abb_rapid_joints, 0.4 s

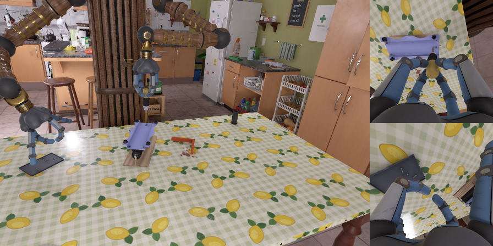R joints 87 55 -106 95 78 -71 -51, 546 -389 857, 3 44 -90, 47 79 40, 13, tips 0 -16 163, 144 0 160, 0 16 163, -146 0 157. L joints 38 69 -104 129 62 -93 111, 462 44 1027, 5 -1 -100, -95 -30 -4, 24, tips 0 26 177, 21 -2 178, 0 -17 177, -20 -1 178. Torso joints 499. Base. Camera 1577 -231 1394, -83 37 -42, 38 92 6
T_ROB_R: MoveAbsJ [86.9,55.1,-106.4,95.4,78.4,-71.3,-51.1], vmax, fine, tool0;
T_ROB_R: g_MoveTo 12.7;
T_ROB_R: Set_thumb [0.0,-15.9,162.6];
T_ROB_R: Set_index [143.6,-0.3,159.8];
T_ROB_R: Set_middle [0.3,16.4,162.6];
T_ROB_R: Set_ring [-145.7,0.1,157.3];
T_ROB_L: MoveAbsJ [37.7,68.8,-103.8,129.4,62.1,-93.0,111.0], vmax, fine, tool0;
T_ROB_L: g_MoveTo 23.6;
T_ROB_L: Set_thumb [0.0,26.5,177.4];
T_ROB_L: Set_index [21.4,-1.7,177.7];
T_ROB_L: Set_middle [-0.1,-16.8,176.7];
T_ROB_L: Set_ring [-20.0,-1.2,178.0];
Set_torso [499.0];
Set_base [0.0,0.0,0.0];

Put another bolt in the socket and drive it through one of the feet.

T_ROB_R: MoveAbsJ [85.2,58.1,-110.1,97.3,70.8,-70.0,-58.8], vmax, fine, tool0;
T_ROB_R: g_MoveTo 12.5;
T_ROB_R: Set_thumb [0.0,-15.8,162.7];
T_ROB_R: Set_index [146.6,-0.3,156.8];
T_ROB_R: Set_middle [0.3,16.1,162.7];
T_ROB_R: Set_ring [-145.8,0.0,157.2];
T_ROB_L: MoveAbsJ [37.9,68.6,-104.0,129.4,61.9,-92.9,111.0], vmax, fine, tool0;
T_ROB_L: g_MoveTo 8.6;
T_ROB_L: Set_thumb [-3.0,-7.3,154.1];
T_ROB_L: Set_index [-15.4,6.4,150.9];
T_ROB_L: Set_middle [0.1,15.2,153.7];
T_ROB_L: Set_ring [18.0,5.8,151.0];
